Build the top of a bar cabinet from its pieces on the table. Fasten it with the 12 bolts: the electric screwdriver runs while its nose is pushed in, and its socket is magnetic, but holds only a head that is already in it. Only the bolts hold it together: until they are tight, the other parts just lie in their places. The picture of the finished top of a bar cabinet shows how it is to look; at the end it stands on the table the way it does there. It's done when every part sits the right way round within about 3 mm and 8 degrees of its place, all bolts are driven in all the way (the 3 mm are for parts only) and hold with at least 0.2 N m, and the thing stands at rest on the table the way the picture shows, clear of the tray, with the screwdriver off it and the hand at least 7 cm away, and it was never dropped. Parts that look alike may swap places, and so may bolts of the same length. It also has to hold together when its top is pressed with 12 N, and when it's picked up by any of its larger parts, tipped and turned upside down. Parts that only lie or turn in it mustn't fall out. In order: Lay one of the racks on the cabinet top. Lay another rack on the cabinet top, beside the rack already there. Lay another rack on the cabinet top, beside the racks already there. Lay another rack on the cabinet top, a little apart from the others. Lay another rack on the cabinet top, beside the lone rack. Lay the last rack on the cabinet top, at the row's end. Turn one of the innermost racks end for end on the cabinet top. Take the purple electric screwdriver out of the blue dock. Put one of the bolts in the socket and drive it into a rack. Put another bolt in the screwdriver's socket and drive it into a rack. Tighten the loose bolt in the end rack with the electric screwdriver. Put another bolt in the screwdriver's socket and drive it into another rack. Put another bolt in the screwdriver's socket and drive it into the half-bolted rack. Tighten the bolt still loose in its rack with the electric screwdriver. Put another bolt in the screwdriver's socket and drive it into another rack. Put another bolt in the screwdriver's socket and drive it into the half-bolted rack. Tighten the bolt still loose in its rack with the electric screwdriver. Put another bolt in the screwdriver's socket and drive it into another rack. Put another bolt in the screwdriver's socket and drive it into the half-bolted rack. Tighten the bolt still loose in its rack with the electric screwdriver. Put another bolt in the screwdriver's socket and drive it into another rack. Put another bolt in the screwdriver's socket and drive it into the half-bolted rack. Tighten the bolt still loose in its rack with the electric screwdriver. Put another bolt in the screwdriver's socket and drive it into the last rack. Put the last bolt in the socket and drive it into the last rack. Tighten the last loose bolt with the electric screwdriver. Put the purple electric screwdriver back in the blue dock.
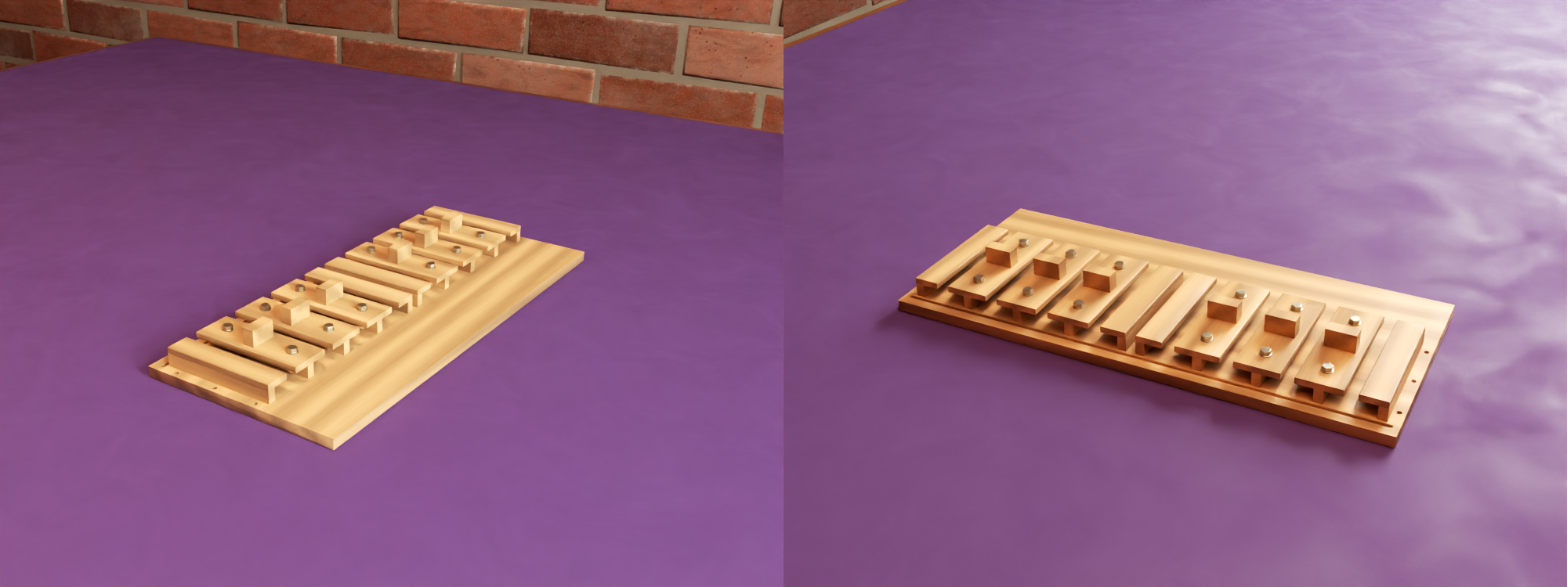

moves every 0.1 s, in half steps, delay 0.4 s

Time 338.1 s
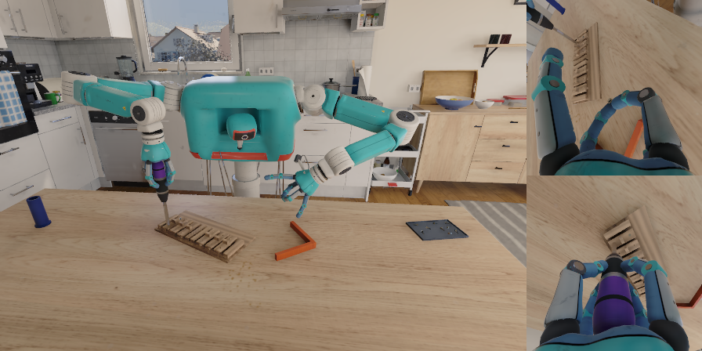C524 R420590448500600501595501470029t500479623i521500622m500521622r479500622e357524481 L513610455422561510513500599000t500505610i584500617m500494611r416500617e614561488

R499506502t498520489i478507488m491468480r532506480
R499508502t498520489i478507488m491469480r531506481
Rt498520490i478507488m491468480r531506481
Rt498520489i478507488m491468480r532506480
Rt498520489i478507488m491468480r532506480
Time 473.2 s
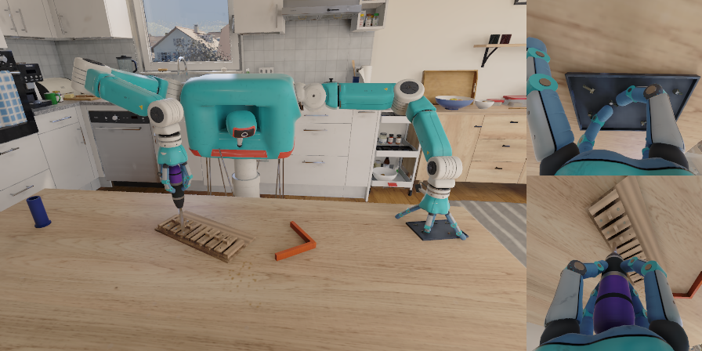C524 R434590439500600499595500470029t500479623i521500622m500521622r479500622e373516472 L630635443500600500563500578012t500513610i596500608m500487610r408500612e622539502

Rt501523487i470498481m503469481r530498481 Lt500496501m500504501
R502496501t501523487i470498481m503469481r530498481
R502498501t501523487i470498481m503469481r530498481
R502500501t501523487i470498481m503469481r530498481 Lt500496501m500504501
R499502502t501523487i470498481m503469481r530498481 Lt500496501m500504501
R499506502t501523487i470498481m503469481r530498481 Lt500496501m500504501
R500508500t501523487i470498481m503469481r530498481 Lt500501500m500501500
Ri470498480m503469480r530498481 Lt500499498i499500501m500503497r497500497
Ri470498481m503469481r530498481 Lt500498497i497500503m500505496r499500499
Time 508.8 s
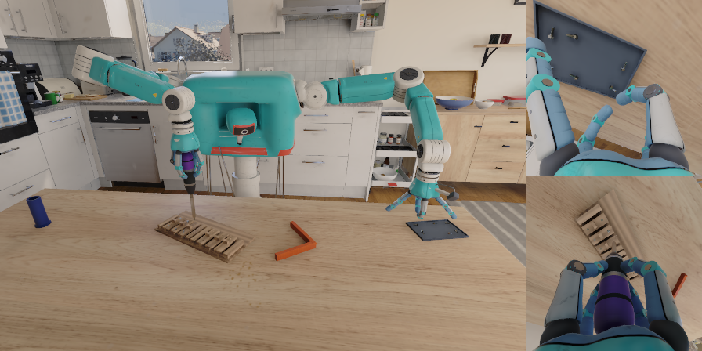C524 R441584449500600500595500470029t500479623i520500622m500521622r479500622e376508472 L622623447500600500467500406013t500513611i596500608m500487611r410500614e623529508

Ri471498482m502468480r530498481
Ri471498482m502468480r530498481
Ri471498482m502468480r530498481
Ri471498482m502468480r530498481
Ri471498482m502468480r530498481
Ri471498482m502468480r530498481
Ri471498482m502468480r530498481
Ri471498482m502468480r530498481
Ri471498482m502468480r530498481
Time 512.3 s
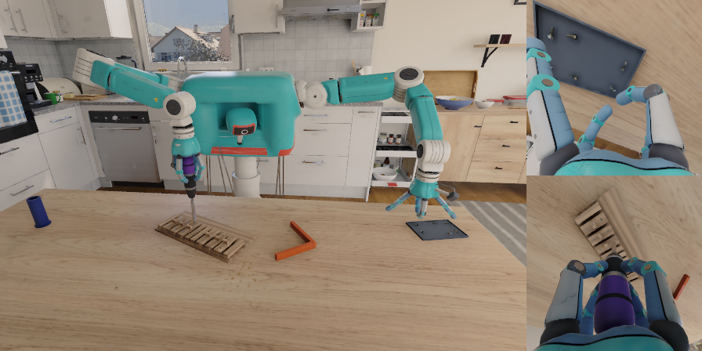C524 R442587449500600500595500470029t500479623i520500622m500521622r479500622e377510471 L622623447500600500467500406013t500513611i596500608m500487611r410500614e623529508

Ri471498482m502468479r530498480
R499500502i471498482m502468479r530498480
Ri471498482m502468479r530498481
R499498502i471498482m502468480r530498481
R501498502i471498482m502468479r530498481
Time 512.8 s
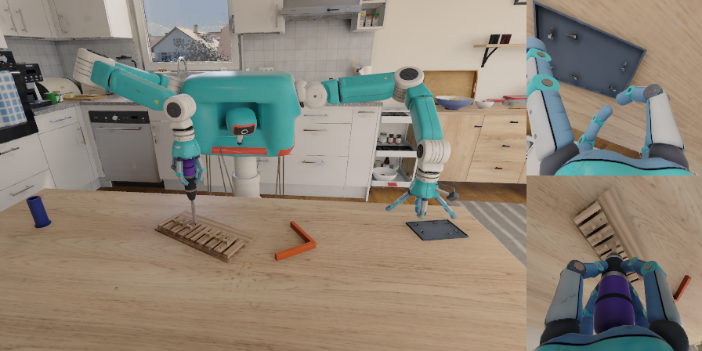C524 R442589449500600500595500470029t500479623i520500622m500521622r479500622e377510471 L622623447500600500467500406013t500513611i596500608m500487611r410500614e623529508

R501500502i471498482m502468479r530498481
Ri471498482m502468479r530498481
R499496502i471498482m502468479r530498481
Ri471498482m502468479r530498481
Ri471498482m502468479r530498481
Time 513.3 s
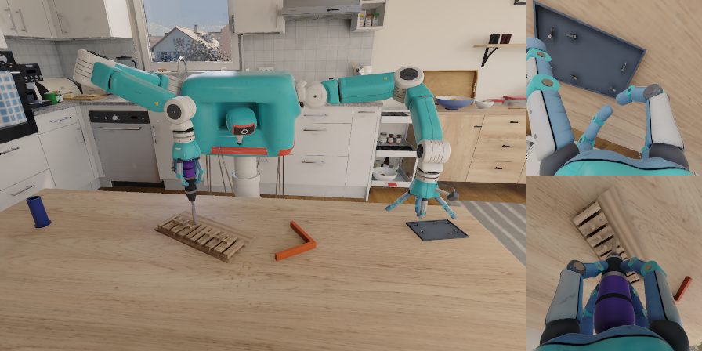C524 R442590449500600500595500470029t500479623i520500622m500521622r479500622e377511471 L622623447500600500467500406013t500513611i596500608m500487611r410500614e623529508

Ri471498482m502468479r530498481
Ri471498482m502468479r530498481
Ri471498482m502468479r530498481
Ri471498482m502468479r530498481
Ri471498482m502468479r530498481
Ri471498482m502468479r530498481
Ri471498482m502468479r530498481
Ri471498482m502468479r530498481
Ri471498482m502468479r530498481
Ri471498482m502468479r530498481
Ri471498482m502468479r530498481
Ri471498482m502468479r530498481
Ri471498482m502468479r531498481
Ri471498482m502468479r531498481
Ri471498482m502468479r530498481 L500498500500498500500t500508500m500492500
Ri471498482m502468479r530498481 L501498498498494499500t500517500m500483500
Ri471498482m502468479r531498481 L502498494496490499500t500520504m500476507
Rt500522488i471498482m502468479r531498481 L501498490496484501500t500522511m500478511
Ri471498482m502468479r531498481 L500500485496478501500m500483510
Ri471498482m502468479r530498481 L503500484494476500500m500491506
Ri471498482m502468479r530498481 L503500484494474500500
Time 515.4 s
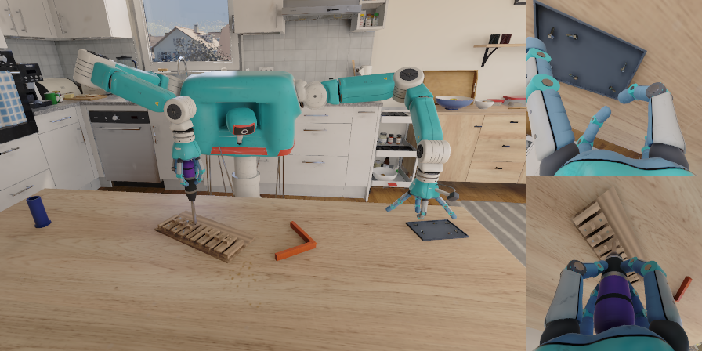C524 R442590449500600500595500470029t500479623i520500622m500521622r479500622e377511471 L622624447500600500469500405025t500520611i596500608m500482611r410500614e623529508

Ri471498482m502468479r530498481 L502498486494474500500
Ri471498482m502468479r531498481 L502498486493476502500
Ri471498482m502468479r531498481 L504500487493478502500t500501500
Ri471498482m502468479r531498481 L503504490494480500500
Ri471498482m502468479r530498481 L502510494496486501500
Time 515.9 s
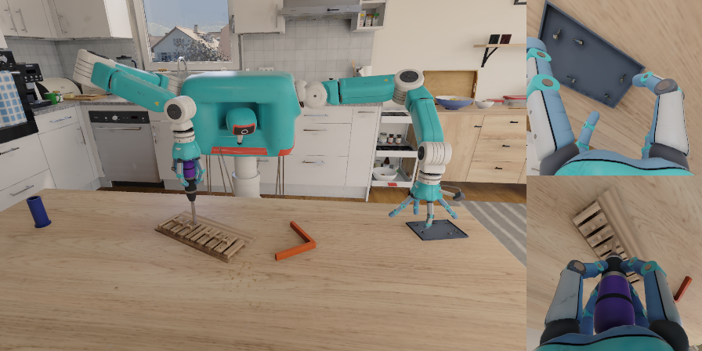C524 R442590449500600500595500470029t500479623i520500622m500521622r479500622e377511471 L622624443500600495488495401070t500541623i596500608m500458623r410500614e623531507

Ri471498482m502468479r530498481 L499514498498492501500
Ri471498482m502468479r531498481 L501516498
Ri471498482m502468479r531498481 L501516498
Ri471498482m502468479r531498481 L501512498
Ri471498482m502468479r530498481 L502506494
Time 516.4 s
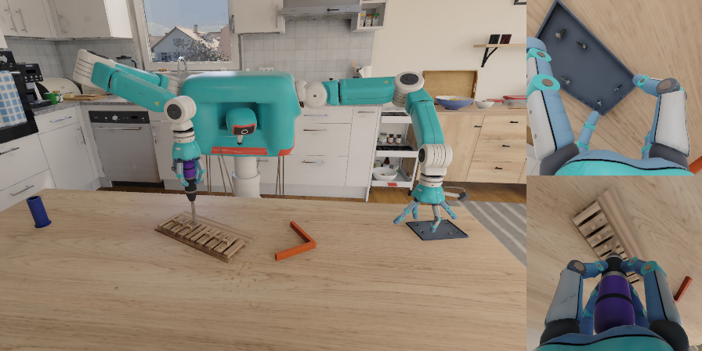C524 R442590449500600500595500470029t500479623i520500622m500521622r479500622e377511471 L623626440501599490507490401071t500542623i596500608m500458623r410500614e623534507

Ri471498482m502468479r530498481 L501500490
Ri471498482m502468479r531498481 L499494489
Ri471498482m502468479r531498481 L500486494
Ri471498482m502468479r531498481 L501480498
Ri471498482m502468479r530498481 L501478498
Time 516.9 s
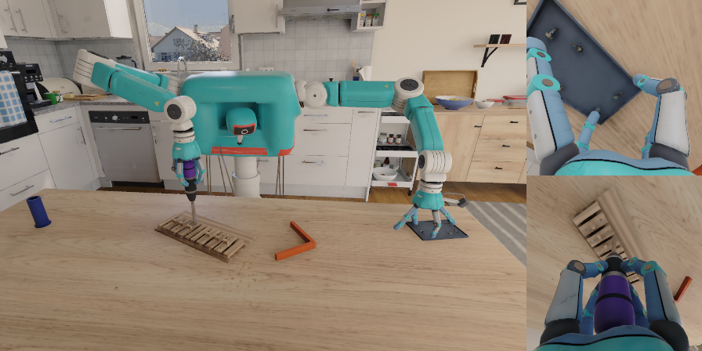C524 R442590449500600500595500470029t500479623i520500622m500521622r479500622e377511471 L623630439500599490508490401071t500542623i596500608m500457623r410500614e623538506

Ri471498482m502468479r531498481 L500484500
Ri471498482m502468479r531498481
Ri471498482m502468479r531498481
Ri471498482m502468479r531498481
Ri471498482m502468479r531498481
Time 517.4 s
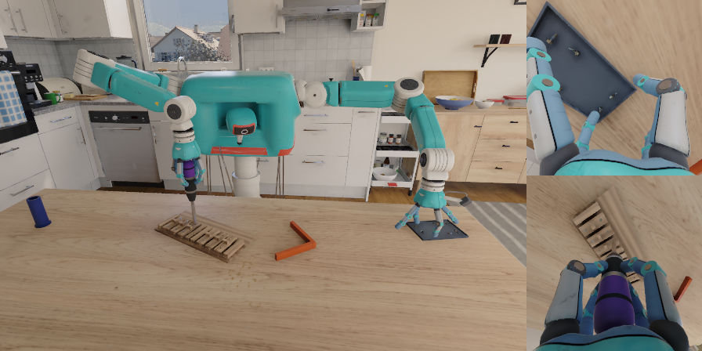C524 R442590449500600500595500470029t500479623i520500622m500521622r479500622e377511471 L623627437501599490508490401071t500542623i596500608m500458623r410500614e623537505

Ri471498482m502468479r531498481
Ri471498482m502468479r531498481
Ri471498482m502468479r531498481
Ri471498482m502468479r531498481
Ri471498482m502468479r531498481 L501496502500502500500t500494494m500508491r494500495
Ri471498482m502468479r531498481 L501496504501504498500t500490491m500512488
R500498500i471498482m502468479r531498481 L500494506502508499500t500489489m500511489r494500495
R500502500i471498482m502468479r531498481 L499492510504514499500t500490493m500511494
R499504502i471498482m502468479r531498481 L500492513504518499500m500511498
R499506502i471498482m502468479r531498481 L500492515504520499500t500496499m500512500
R499506502i471498482m502468479r531498481 L498492514504520499500t500497499m500512500
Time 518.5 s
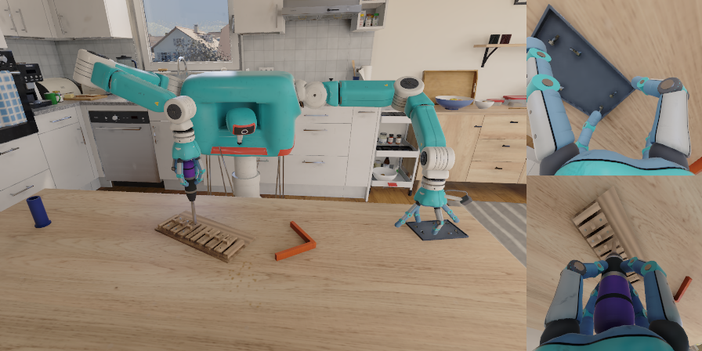C524 R442590449500600500595500470029t500479623i520500622m500521622r479500622e377511471 L623627437501599490506490401059t500537618i596500608m500465617r407500612e623536505

Ri471498482m502468479r531498481 L498492514504520499500t500495500m500512500
Ri471498482m501468479r531498481 L498492514504520499500t500494500m500506500
Ri471498482m501468479r531498481 L498492514504520499500t500488500m500505499
Ri471498482m501468479r531498481 L498492514504520499500t500489500
Ri471498482m501468479r531498481 L498492514504520499500t500500499m500504498
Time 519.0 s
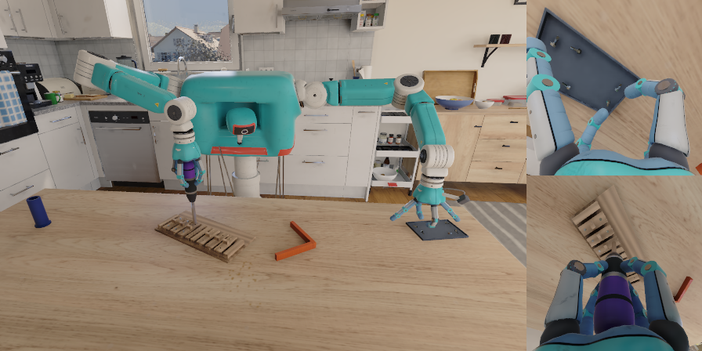C524 R442591449500600500595500470029t500479623i520500622m500521622r479500622e378511470 L623626440500600494490494401033t500527611i596500608m500480612r404500609e623535506

Ri471498482m501468479r531498481 L498492514504518499500t500500498i497500503m500507497r502500502
Ri471498482m501468479r531498480 L499492512504518501500t500498497i495500504m500509495r505500504
Ri471498482m501468479r531498480 L499492510502516501500t500496497i495500504m500508495r507500506
Ri471498482m501468479r531498481 L500494508502512501500i495500504m500505497
Ri471498482m501468479r530498481 Lt500498499i495500504m500502499r505500504
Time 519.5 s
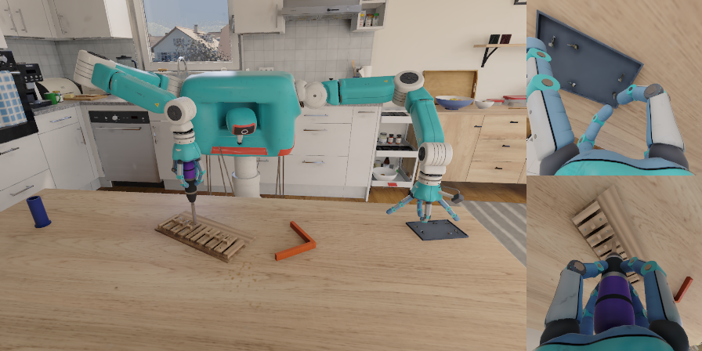C524 R442591449500600500595500470029t500479623i520500622m500521622r479500622e378511470 L622624444500600498472498404013t500514611i596500608m500488611r404500609e623532507

Ri471498482m501468479r531498481 Li495500504r505500504
Ri471498482m501468479r531498480 Li494500504r505500503
Ri471498482m501468479r531498480 Li494500504
Ri471498482m501468479r531498480 Lt500499503i508500494m500492505r493500494
Ri471498482m501468479r530498481
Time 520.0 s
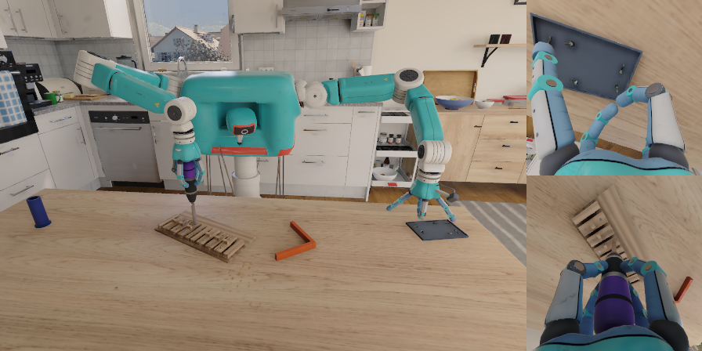C524 R442591449500600500595500470029t500479623i520500622m500521622r479500622e378511470 L622623446500600500460500408003t500513608i590500613m500497606r410500614e623530507

Ri471498482m501468479r530498481 Li511500491r490500492
Ri471498482m501468479r531498481 L499496502r493500495
Ri471498482m501468479r531498480
Ri471498482m501468479r531498480
Ri471498482m501468479r531498480
